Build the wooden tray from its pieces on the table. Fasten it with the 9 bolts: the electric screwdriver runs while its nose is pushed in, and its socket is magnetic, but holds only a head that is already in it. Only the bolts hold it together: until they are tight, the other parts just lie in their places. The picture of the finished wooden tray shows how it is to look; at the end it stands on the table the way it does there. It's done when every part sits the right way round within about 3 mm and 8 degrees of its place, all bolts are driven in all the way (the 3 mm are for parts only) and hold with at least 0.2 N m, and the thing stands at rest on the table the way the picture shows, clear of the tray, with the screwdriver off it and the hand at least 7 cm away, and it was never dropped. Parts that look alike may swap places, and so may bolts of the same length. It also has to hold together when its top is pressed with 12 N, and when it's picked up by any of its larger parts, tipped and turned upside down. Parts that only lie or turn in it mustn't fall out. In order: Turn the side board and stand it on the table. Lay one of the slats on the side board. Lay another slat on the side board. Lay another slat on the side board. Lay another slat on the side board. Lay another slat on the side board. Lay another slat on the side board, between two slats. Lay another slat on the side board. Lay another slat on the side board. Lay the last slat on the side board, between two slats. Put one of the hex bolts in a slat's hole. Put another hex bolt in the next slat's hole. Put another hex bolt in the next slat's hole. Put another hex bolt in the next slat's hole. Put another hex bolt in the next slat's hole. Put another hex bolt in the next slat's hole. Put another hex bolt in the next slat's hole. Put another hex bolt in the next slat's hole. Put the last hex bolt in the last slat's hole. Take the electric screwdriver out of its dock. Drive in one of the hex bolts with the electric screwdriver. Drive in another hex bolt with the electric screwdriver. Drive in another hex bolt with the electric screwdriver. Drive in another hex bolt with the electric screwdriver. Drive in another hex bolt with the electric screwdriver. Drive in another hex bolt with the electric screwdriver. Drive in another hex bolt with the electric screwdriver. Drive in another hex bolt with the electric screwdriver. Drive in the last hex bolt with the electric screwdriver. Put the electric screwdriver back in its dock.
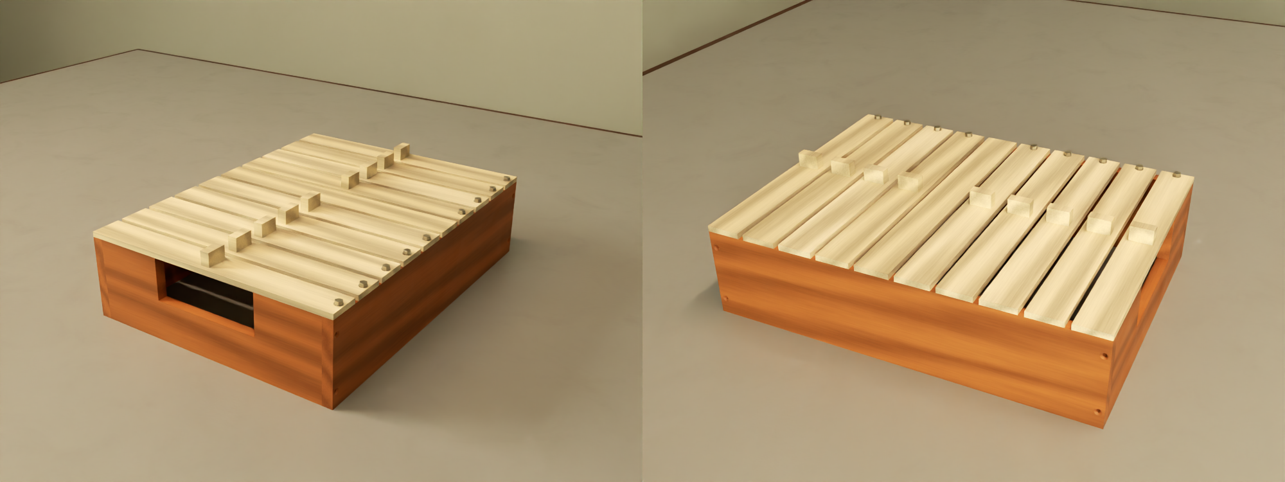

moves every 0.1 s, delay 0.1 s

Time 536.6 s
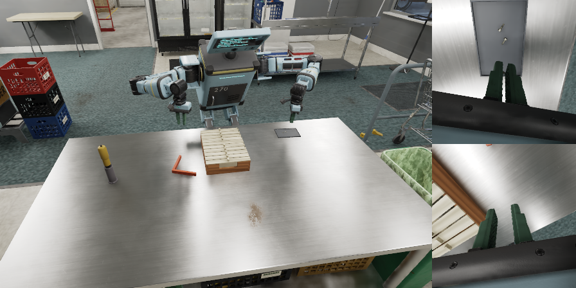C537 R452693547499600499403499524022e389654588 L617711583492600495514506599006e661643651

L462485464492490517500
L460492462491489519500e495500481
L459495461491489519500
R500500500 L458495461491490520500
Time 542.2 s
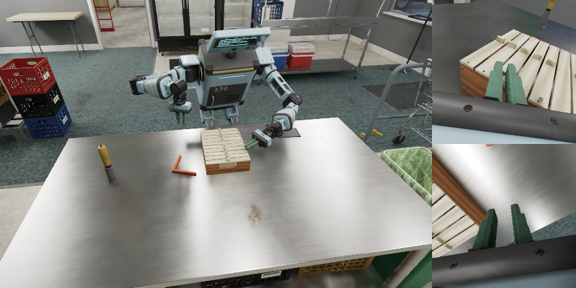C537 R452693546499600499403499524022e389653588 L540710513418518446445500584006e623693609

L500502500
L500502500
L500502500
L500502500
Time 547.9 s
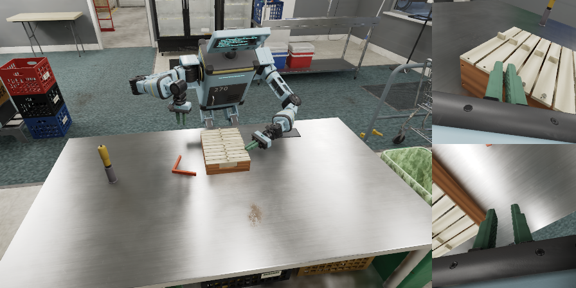C537 R452693546499600499403499524022e389653588 L540713513418518446445500584014e622694610

L500500501
L501497502
L504494503500500500504
L509486506
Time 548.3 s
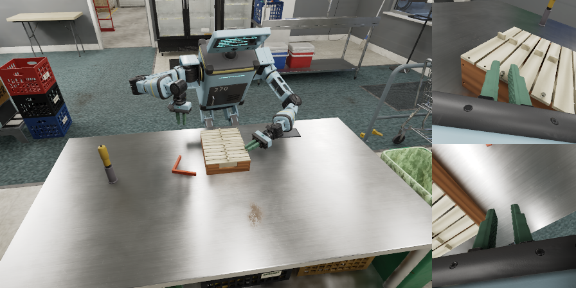C537 R452693546499600499403499524022e389653588 L541711513418518446445500584017e624694610

L515476508
L521472514506499500500
L527475522516497499500
L531486529525495499500e539433511
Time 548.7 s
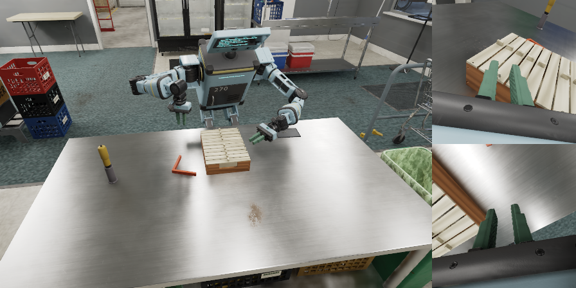C537 R452693546499600499403499524022e389653588 L550701520419524447443491582018e637679613

L533499532532492499503
L533506532535489498500
L533506532534486497500
L534506532533484496500
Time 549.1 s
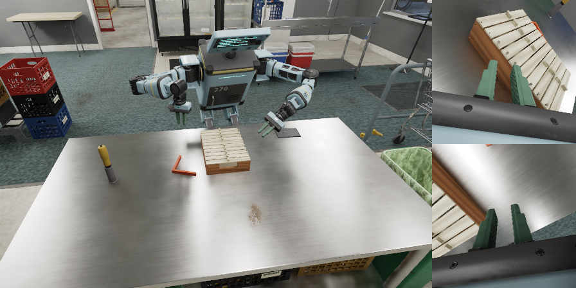C537 R452693546499600499403499524022e389654588 L565701534428551452431457558021e647649620

L536507533533482495500
L537508533532480494500e498451515
L537508533531478493500e500466516
L537507533530476492500e502478517
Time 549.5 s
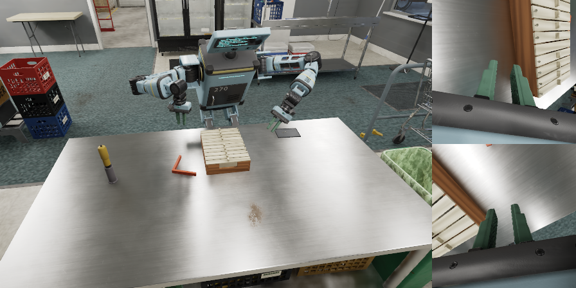C537 R452693546499600499403499524022e389653588 L581704549446576464417446510021e648629627

L536505534528475491500e505487518
L536505535525474490500e508496518
L537505533523472488500e509503516
L537507533522471487500e509510513
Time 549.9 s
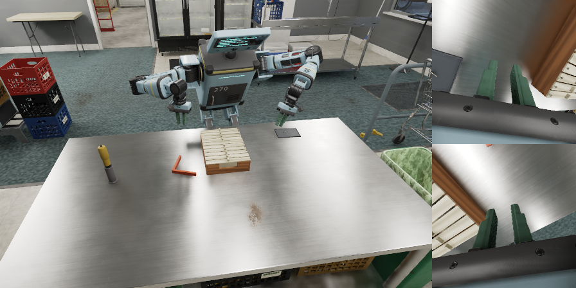C537 R452693547499600499403499524022e389654588 L597706564469593479417463458021e652627636

L536509534520470486500e510515512
L533516531516472486504e509520508
L530528526513475486500e508526502
L523536519509482489500
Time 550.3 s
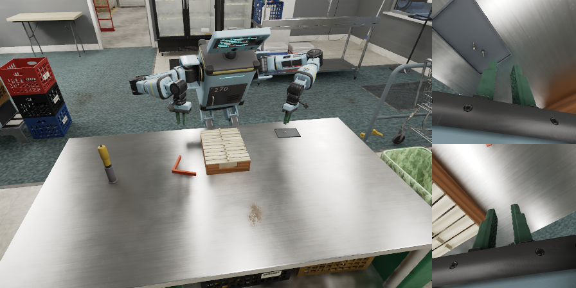C537 R452693547499600499403499524022e389654588 L611714577494600496440493421025e656636640

L512538510505491495497e502521494
L505533504502497498500e502522495
L502522501
L501511500
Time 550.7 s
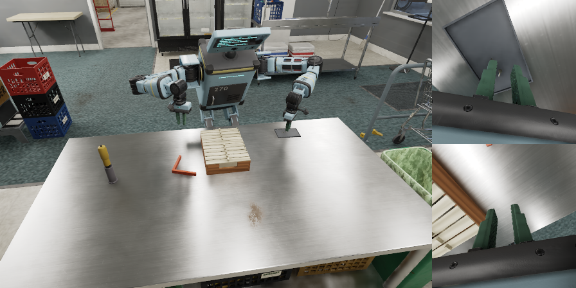C537 R452693546499600499403499524022e389653589 L615727580500600500446500416022e657644638

L500504500e501505500
hold
hold
hold
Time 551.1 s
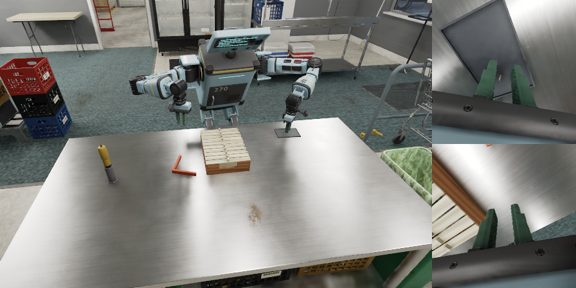C537 R452693546499600499403499524022e389653588 L615728580500600500446500416022e657645638

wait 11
L500500500500500500496
L500501500
L500504500500500500496
L500506500
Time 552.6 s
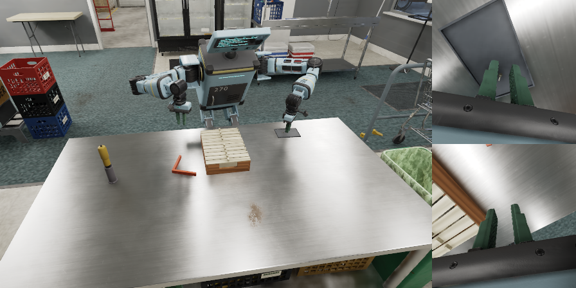C537 R452693546499600499403499524022e389653588 L615729580500600500446500416014e657645638

L501506500500500500496
L500506501
L500505501
L500505500
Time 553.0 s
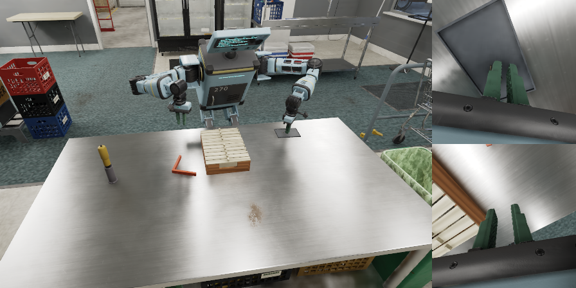C537 R452693546499600499403499524022e389653588 L615731580500600500446500416010e657646637

L500505500
L500505500
L500504499
L500504499
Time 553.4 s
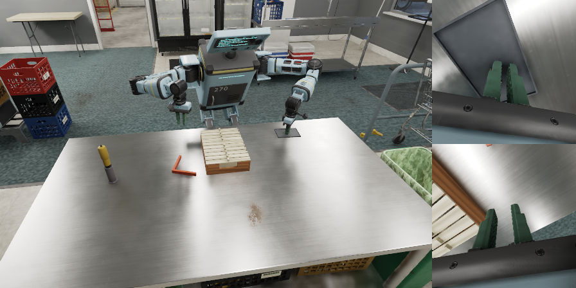C537 R452693546499600499403499524022e389653588 L615733580500600500446500416010e657647637

L501505500
L501504500
L500500500
hold
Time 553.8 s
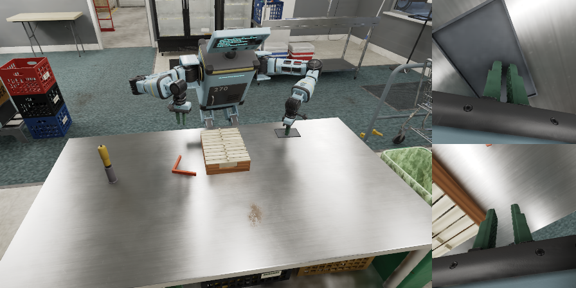C537 R452693547499600499403499524022e389653589 L615734580500600500446500416010e657648636

hold
hold
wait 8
L500500501
L499500501
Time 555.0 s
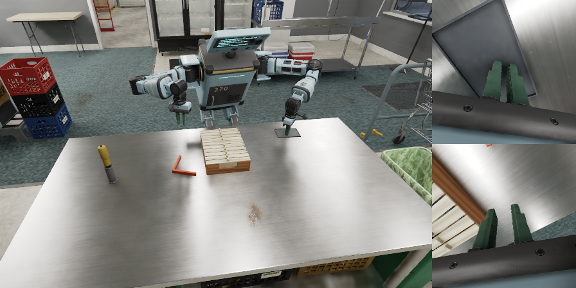C537 R452693546499600499403499524022e389653588 L615734580500600500446500416010e657648637

L497500502
L495500503
L494500504
L493500505
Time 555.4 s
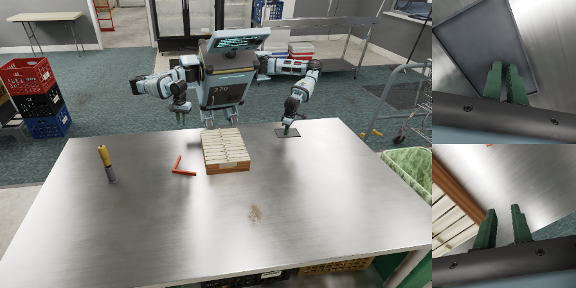C537 R452693546499600499403499524022e389653588 L613734581500600500446500416010e657648636

L494500504
L496500502
L498500501
hold
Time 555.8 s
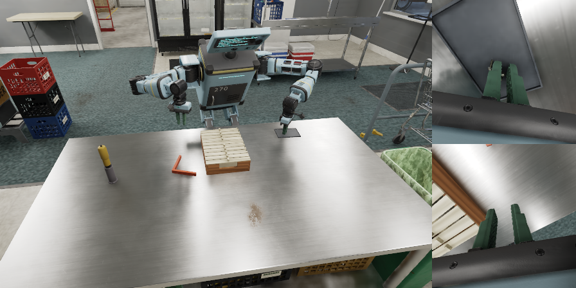C537 R452693546499600499403499524022e389653588 L611734582500600500446500416010e657648636

hold
L500500500500500500490
hold
hold
hold
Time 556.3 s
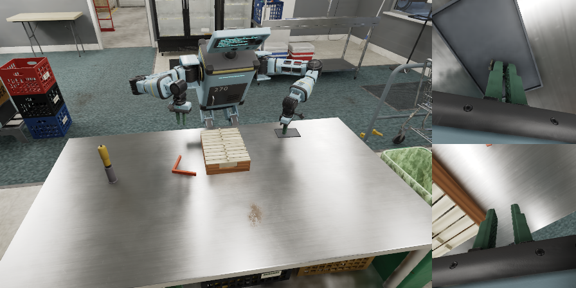C537 R452693546499600499403499524022e389653588 L611734583500600500446500416006e657648636

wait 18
L500498500
L501493501
L500484501
L499473500
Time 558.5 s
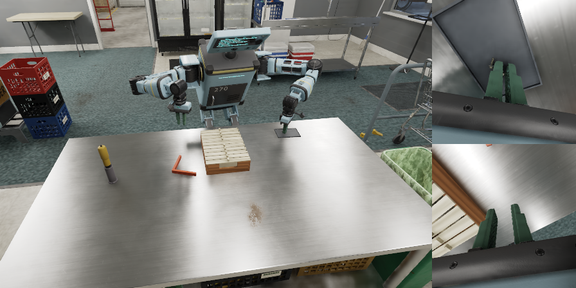C537 R452693546499600499403499524022e389653588 L611731583500600500446500416006e657647638

L497464497499502501500
L493458492498505503500e500483506
L486460484496511507500
L477469473492520510500
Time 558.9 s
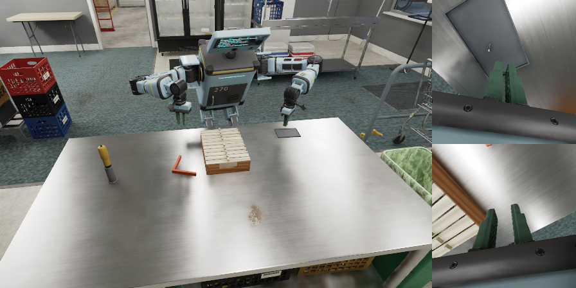C537 R452693547499600499403499524022e389654588 L608714579494600496439493421006e657641640

L470480464487526513500
L467490461484528514500
L467494460481528513500e495508485
L466495459479527512500
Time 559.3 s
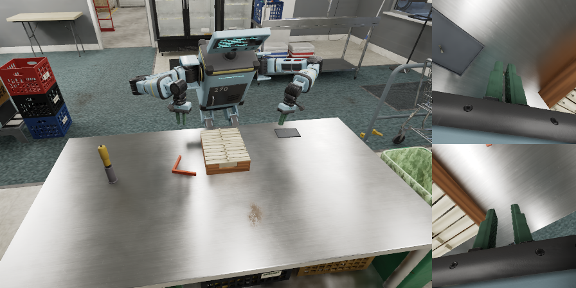C537 R452693546499600499403499524022e389653588 L594707562471594481417465457006e655642634

L466495459477526510500
L466496460475525509500
L466494460473525509500
L466494461472523508500
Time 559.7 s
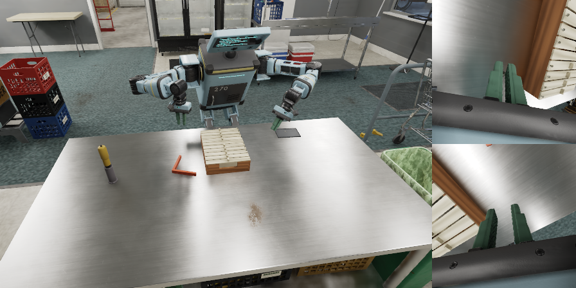C537 R452693546499600499403499524022e389653589 L579704545447578466416446507006e651650626

L466494460471521506500
L466495459469519505500
L467495460468517505500
L468494462468515504500
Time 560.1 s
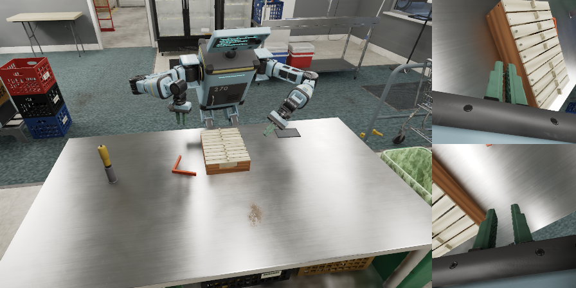C537 R452693546499600499403499524022e389653589 L564702527430554454430455555006e644665617

L468493463468513503500
L469493464468511502500
L471498465469508502500
L471512471474505502500
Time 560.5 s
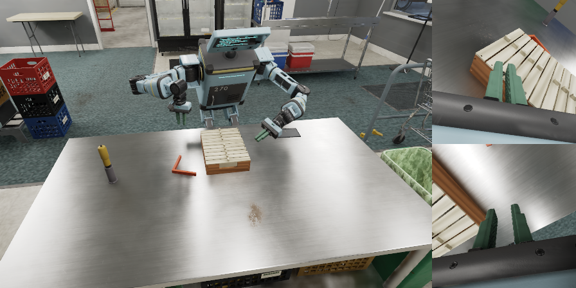C537 R452693546499600499403499524022e389653589 L550698511419528448443486581006e629684609

L473524478481503501500
L481525488490501500500
L490520497497500500500
L496511500
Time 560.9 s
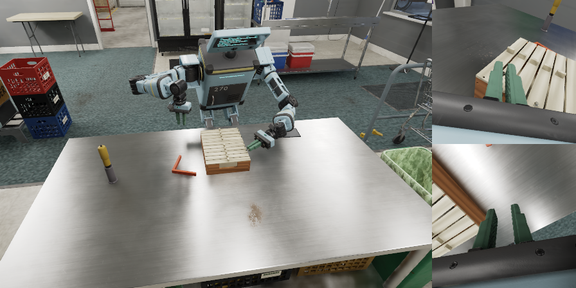C537 R452693546499600499403499524022e389653589 L542708505417518446446500584006e615696607

L498506499
hold
L499501500
hold
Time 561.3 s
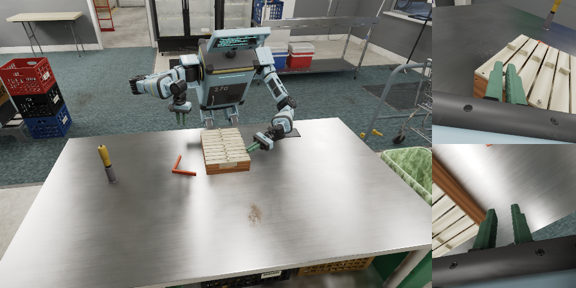C537 R452693546499600499403499524022e389653589 L541709505418518446445500584006e614697606

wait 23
L500502500
L500503500
L500503500
L500503501
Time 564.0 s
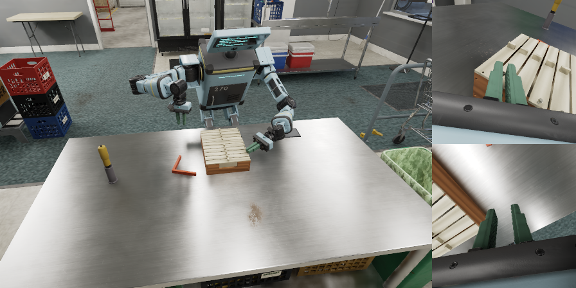C537 R452693546499600499403499524022e389653589 L541710505417518446446500584006e614697607

hold
L501502499
hold
L500502500
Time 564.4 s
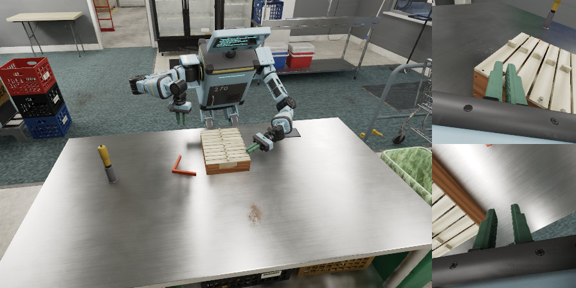C537 R452693546499600499403499524022e389653589 L541711505417518446446500584006e614697607

L500502500
L500502500
L500502500
L500502500
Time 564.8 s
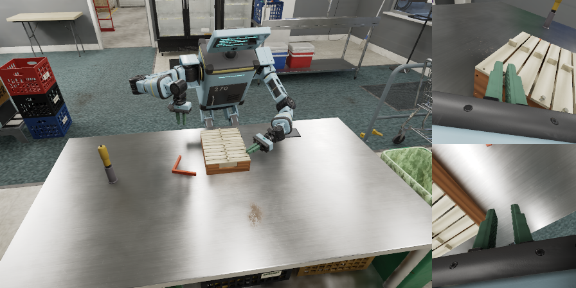C537 R452693546499600499403499524022e389653589 L541712505418518446445500584006e613698607

L500502500
L500502500
hold
hold
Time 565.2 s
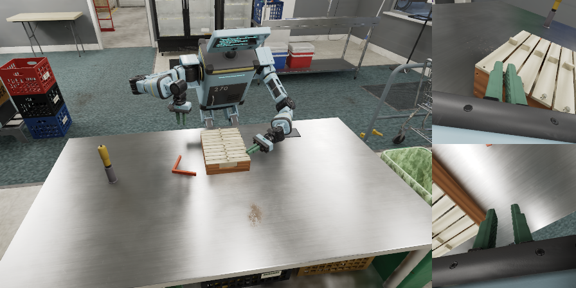C537 R452693546499600499403499524022e389653589 L541713505417518446446500584006e613698607

hold
hold
hold
hold
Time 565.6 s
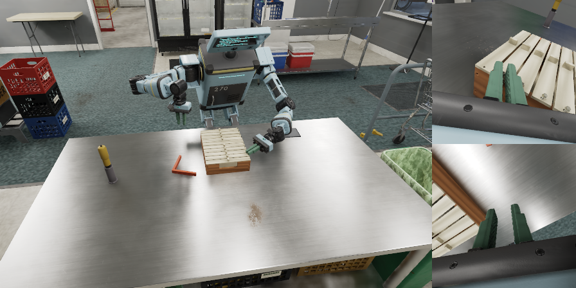C537 R452693546499600499403499524022e389653589 L541713505417518446446500584006e613698607

hold
hold
hold
hold
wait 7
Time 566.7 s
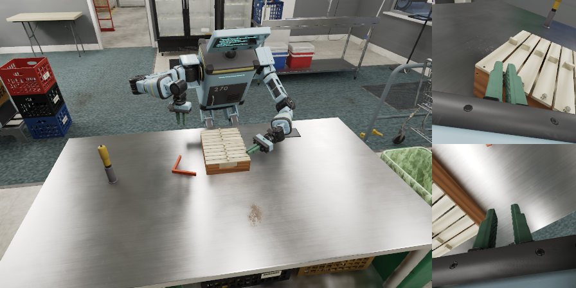C537 R452693546499600499403499524022e389653589 L541713505418518446446500584006e613698607

hold
hold
hold
hold
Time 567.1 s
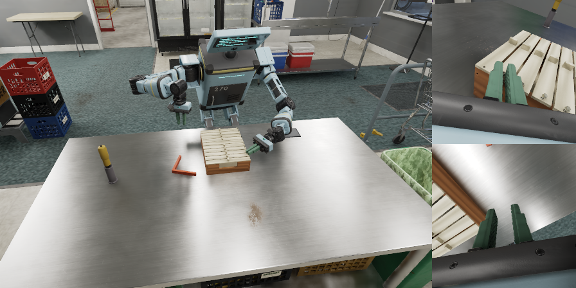C537 R452693546499600499403499524022e389653589 L541713505418518446446500584006e613698607

hold
hold
hold
hold
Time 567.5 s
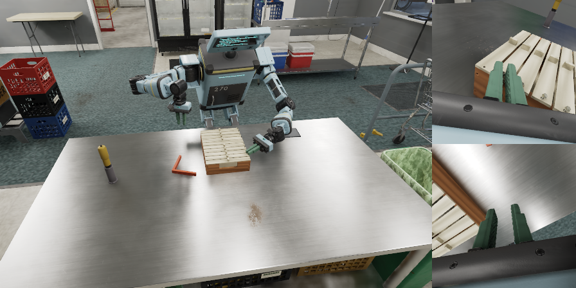C537 R452693546499600499403499524022e389653589 L541713505418518446446500584006e613698607

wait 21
L500500500500500500514
L500500500500500500508
hold
hold
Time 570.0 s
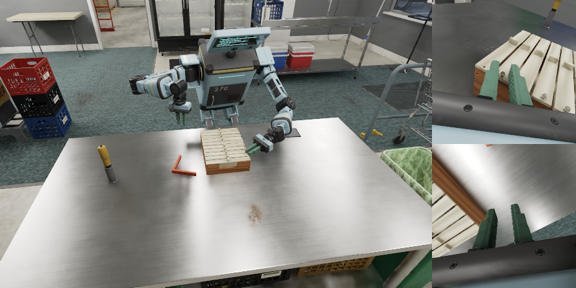C537 R452693546499600499403499524022e389653589 L541713505417518446446500584014e613698607

hold
L503496502
L507491505500500500504
L512481508
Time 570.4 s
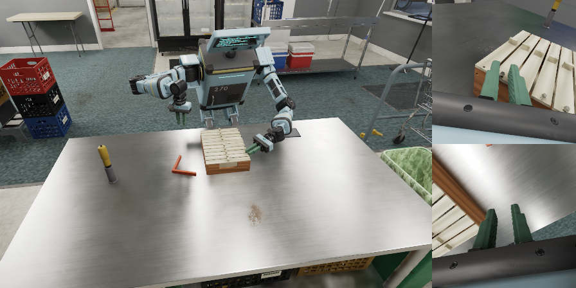C537 R452693546499600499403499524022e389653589 L542711506418518446445500584014e615698608

L516473512500500499500e529484506
L522472519499501494500
L527479528499502487500
L530490535499504480500
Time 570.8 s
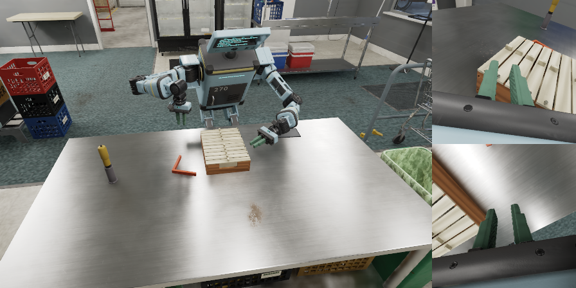C537 R452693546499600499403499524022e389653589 L550701513419523447446504584018e631687612

L531502539500506476505
L532507540500507474500
L534508541500509473500
L536508542501510473500
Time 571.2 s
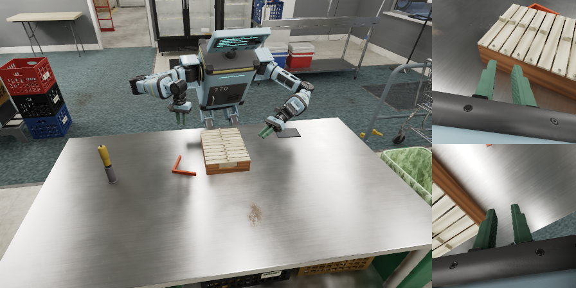C537 R452693546499600499403499524022e389653589 L564701530428551453458523588023e647671622

L537508542502511474500e520473522
L536508542502513474500
L535507542503514475503
L536506541505514475500
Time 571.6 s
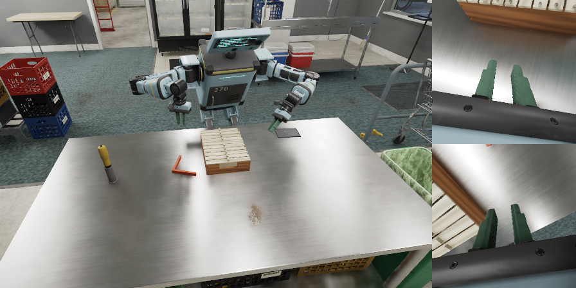C537 R452693546499600499403499524022e389654588 L580704548446576464485533593023e655661632

L537506541506515476495
L536505542506516477500e508484517
L535506543507516477500
L536508544509517478500
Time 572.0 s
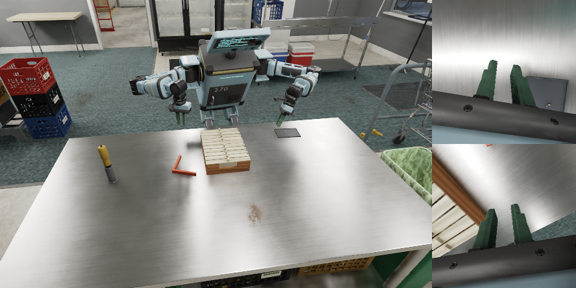C537 R452693546499600499403499524022e389654588 L596707567470593480517526595021e659655641

L535512543510517480500
L530522536509515483500
L523533528508512486500
L514538517506507491500e500508501
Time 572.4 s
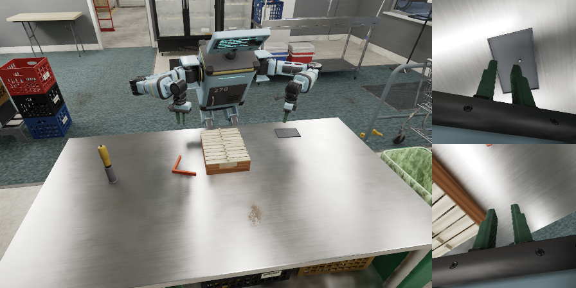C537 R452693547499600499403499524022e389654588 L610714584494600496543506590021e660656647

L505536507
L500526502
L500516501
L500507500
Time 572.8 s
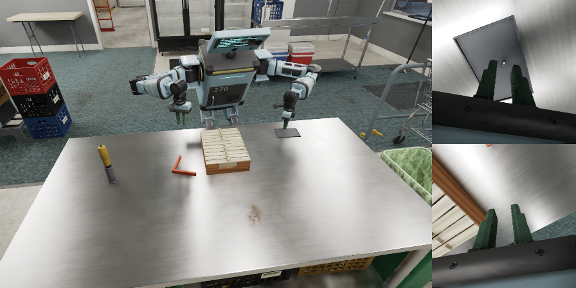C537 R452693546499600499403499524022e389654588 L612728587500600500546500589021e660660646

hold
hold
hold
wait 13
L500500500500501500497
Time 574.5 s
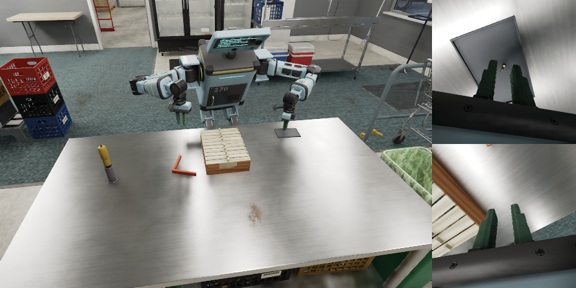C537 R452693546499600499403499524022e389654588 L612729587500600500546500589021e660660646

L500502500500502500500
L500504500500503500497
L500505501500504500500
L499505501500505500497
